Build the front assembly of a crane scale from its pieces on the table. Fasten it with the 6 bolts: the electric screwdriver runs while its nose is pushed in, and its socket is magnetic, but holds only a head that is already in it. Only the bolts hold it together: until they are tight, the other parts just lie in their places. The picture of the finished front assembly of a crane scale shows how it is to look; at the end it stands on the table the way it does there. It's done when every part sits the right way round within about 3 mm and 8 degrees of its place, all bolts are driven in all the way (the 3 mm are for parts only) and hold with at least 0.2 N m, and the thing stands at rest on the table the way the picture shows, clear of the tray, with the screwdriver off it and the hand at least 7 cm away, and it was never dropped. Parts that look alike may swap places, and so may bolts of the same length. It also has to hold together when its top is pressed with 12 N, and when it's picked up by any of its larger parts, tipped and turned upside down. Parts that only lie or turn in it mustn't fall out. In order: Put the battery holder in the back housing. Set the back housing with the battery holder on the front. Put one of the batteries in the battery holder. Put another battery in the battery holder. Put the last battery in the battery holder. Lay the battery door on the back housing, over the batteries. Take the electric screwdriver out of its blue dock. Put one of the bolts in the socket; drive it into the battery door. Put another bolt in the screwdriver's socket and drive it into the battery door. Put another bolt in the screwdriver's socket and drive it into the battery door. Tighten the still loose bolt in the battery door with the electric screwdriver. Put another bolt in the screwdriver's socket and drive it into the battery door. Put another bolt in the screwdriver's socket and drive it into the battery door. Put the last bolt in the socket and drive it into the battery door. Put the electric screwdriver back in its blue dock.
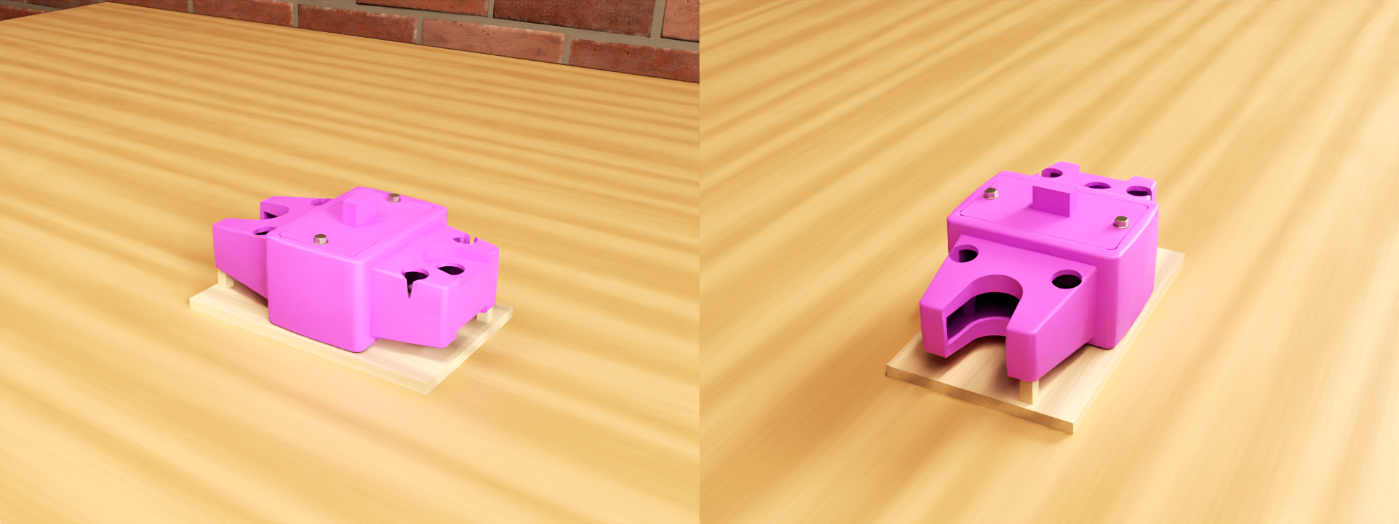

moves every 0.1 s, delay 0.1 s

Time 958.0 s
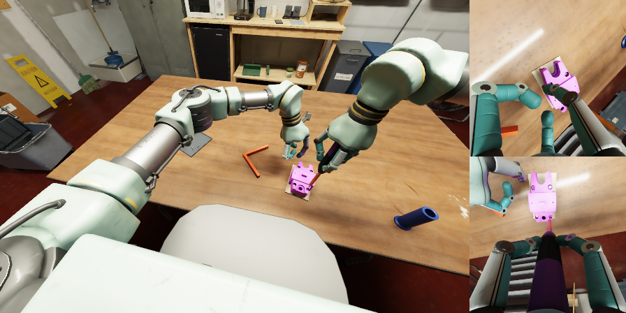C551 R562589316494600496555500417025t500481645i519512645m483510645e622531277 L559618347538590480587458474009t500500647i516491609m484490608e470559333

Rt502522488
Rt502522488
Rt502522488
Rt502522488
Rt502522488
Rt502522488
Rt502522488
Rt502522488
Rt502522488
Rt502522488
Rt502522488
Rt502522488
Rt502522488
Rt502522488
Rt502522488
Rt502522488
Rt502522488
Rt502522488
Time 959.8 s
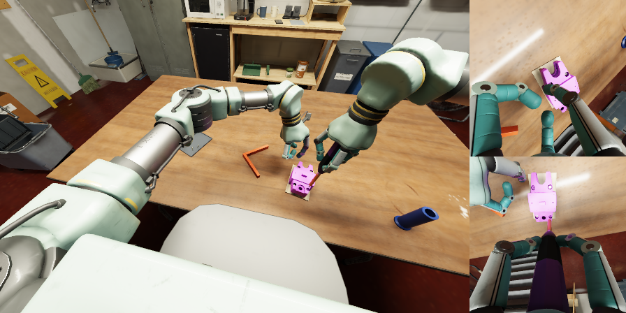C551 R562589316494600496556500417025t500481645i519512645m483510645e622531277 L559618347538590480587458474009t500500647i516491609m484490608e470559333

Rt502522488
Rt502522488
Rt502522488
Rt502522488
Rt502522488
Rt502522488
Rt502522488
Rt502522488
Rt502522488
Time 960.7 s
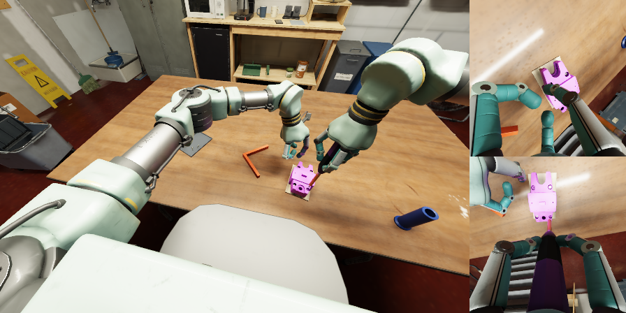C551 R562589316494600496555500417025t500481645i519512645m483510645e622531277 L559618347538590480587458474009t500500647i516491609m484490608e470559333

Rt502522488
Rt502522488
Rt502522488i466481475
Rt502522488
Rt502522488
Rt502521488i466481474
Rt502521488
Rt502522488
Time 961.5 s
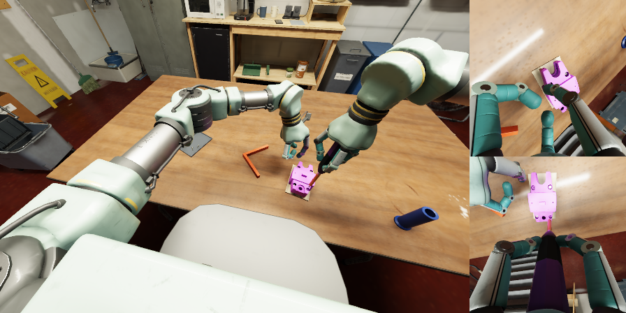C551 R562589316494600496556500417025t500481645i519512645m483510645e622531277 L559618347538590480587458474009t500500647i516491609m484490608e470559333

Rt502522488
Rt502521488
Rt502521488
Rt502521488
Rt502521488
Rt502521488
Rt502521488
Rt502521488
Rt502521488
Rt502521488
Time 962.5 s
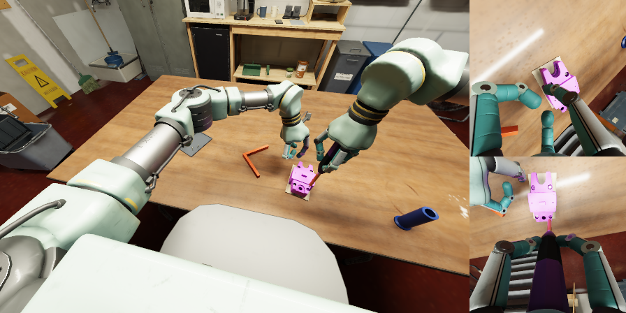C551 R562589316494600496556500417025t500481645i519512645m483510645e622531277 L559618347538590480587458474009t500500647i516491609m484490608e470559333

Rt502521488
Rt502521488
Rt502521488
Rt502521488
Rt502521488
Rt502521488
Rt502521488
Rt502521488
Rt502521488
Rt502521488i467480474
Rt502521488
Rt502521488
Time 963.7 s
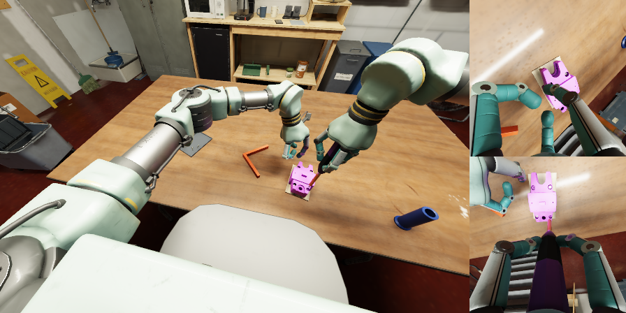C551 R562589316494600496556500417025t500481645i519512645m483510645e622531277 L559618347538590480587458474009t500500647i516491609m484490608e470559333

Rt502521488
Rt502521488
Rt502521488
Rt502521488
Rt502521488
Rt502521488
Rt502521488
Rt502521488
Rt502521488
Rt502521488
Rt502521488
Rt502521488
Rt502521488
Rt502521488
Rt502521488
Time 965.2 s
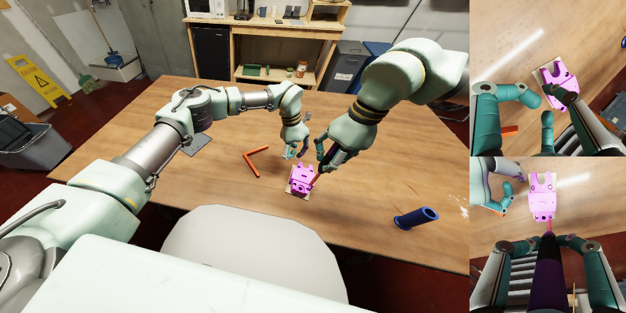C551 R562589316494600496555500417025t500481645i519512645m483510645e622531277 L559618347538590480587458474009t500500647i516491609m484490608e470559333

Rt502521488
Rt502521488
Rt502521488
Rt502521488
Rt502521488
Rt502521488
Rt502521488
Rt502521488
Rt502521488
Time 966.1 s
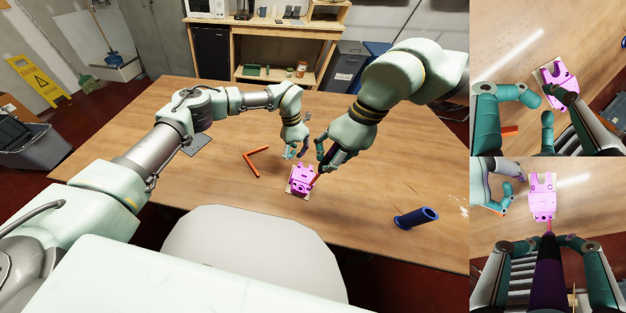C551 R562589316494600496556500417025t500481645i519512645m483510645e622531277 L559618347538590480587458474009t500500647i516491609m484490608e470559333

Rt502521488
Rt502521488
Rt502521488
Rt502521488
Rt502521488
Rt502521488
Rt502521488
Rt502521488
Rt502521488
R500499499t502521488
R500501499t502521488
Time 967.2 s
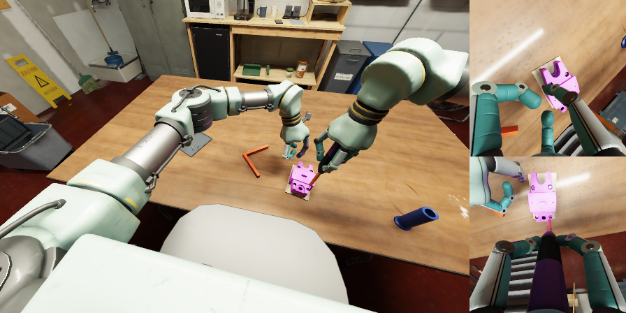C551 R562589316494600496556500417025t500481645i519511645m483510645e622531277 L559618347538590480587458474009t500500647i516491609m484490608e470559333

R500502499t502521488
R500503499t502521488
R499503499t502521488
R499503499t502521488
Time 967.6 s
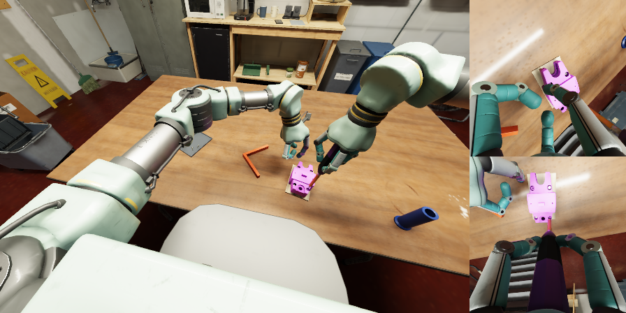C551 R563590316494600496555500417025t500481645i519511645m483510645e623532277 L559618347538590480587458474009t500500647i516491609m484490608e470559333

R499503499t502521488
R500503499t502521488
R500503499t502521488
R500503499t502521488
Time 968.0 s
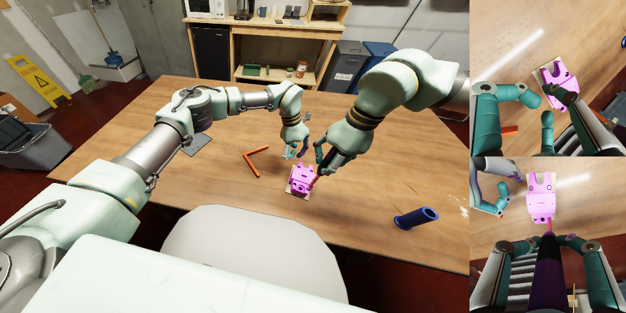C551 R563592316494600496556500417025t500481645i519511645m483510645e623534277 L559618347538590480587458474009t500500647i516491609m484490608e470559333

R500504499t502521489
R500504499t502521489
R499503499t502521488
R498501499t502521488
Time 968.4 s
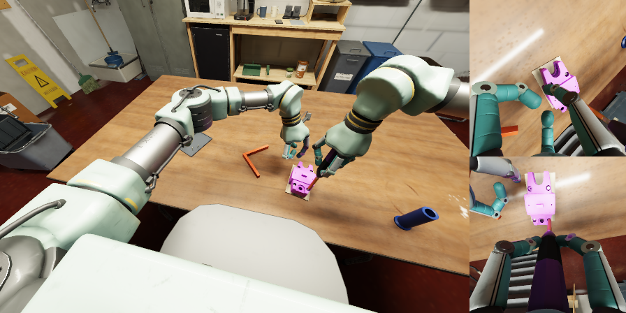C551 R564595316494600496555500417025t500481645i519511645m483510645e623535277 L559618347538590480587458474009t500500647i516491609m484490608e470559333

R498501499t502521488
R498501499t502521488
R499497499t502521489
Rt502521489
Rt502521489
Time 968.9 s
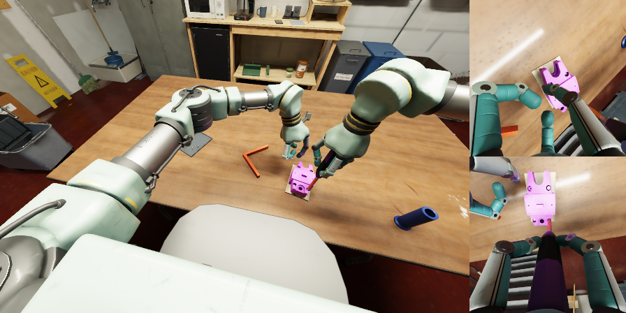C551 R563596316494600496555500417025t500481645i519511645m483510645e623536277 L559618347538590480587458474009t500500647i516491609m484490608e470559333

Rt502521488
R498498499t502521488
Rt502521488i466481474
Rt502521488
Rt502521489
Rt502521489
Rt502521489
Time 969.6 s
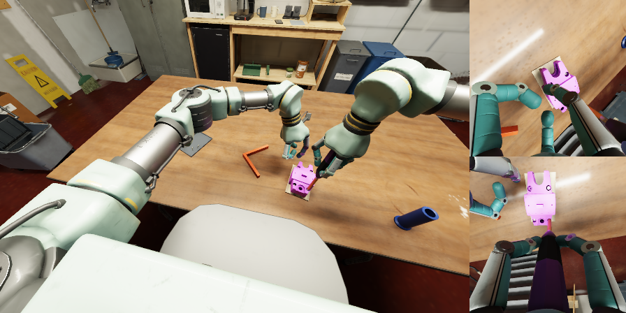C551 R563595316494600496555500417025t500481645i519512645m483510645e623536277 L559618347538590480587458474009t500500647i516491609m484490608e470559333

Rt502521489
Rt502521488
Rt502521488
Rt502521488
Rt502521489
Rt502521489
Rt502521489
Rt502521488
Rt502521488
Rt502521488
Rt502521489
Rt502521489
Rt502521488
Rt502521488
Rt502521488
Rt502521489
Rt502521489
Rt502521488
Rt502521488
Rt502521488
Rt502521488
Rt502521489
Rt502521489
Rt502521488
Rt502521488
Rt502521488
Rt502521488
Rt502521489
Rt502521489
Rt502521488
Rt502521488
Rt502521488
Rt502521488
Rt502521488
Rt502521488
Rt502521489
Rt502521489
Rt502521488
Rt502521488
Rt502521488
Rt502521488
Rt502521488
Rt502521489
Rt502521489
Rt502521488
Rt502521488
R498498499t502521488
Rt502521489
R497498500t502521489
Rt502521489
Rt502521488
Rt502521488
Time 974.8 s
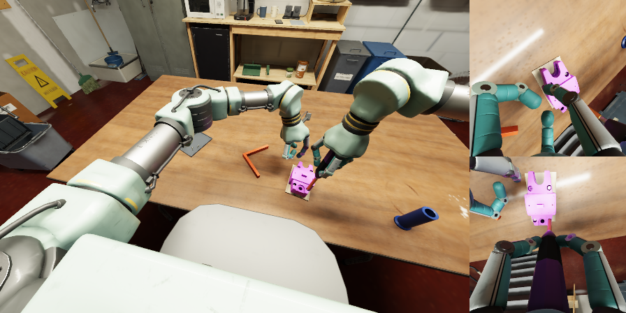C551 R563596316494600496556500417025t500481645i519512645m483510645e623536277 L559618347538590480587458474009t500500647i516491609m484490608e470559333

Rt502521488
R499498499t502521489
Rt502521489
Rt502521489
